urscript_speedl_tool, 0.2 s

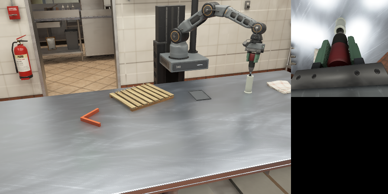R 646 424 1523, -12 99 -12, -70 1 72, 36. Base. Camera 638, -1 40 92, 100 2 0

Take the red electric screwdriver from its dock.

speedl(in_tool([0.029, -0.002, -0.193, 0.00, 0.00, 0.00]), a=5)
rq_move(184)
set_base([0.000, 0.000, 0.00])
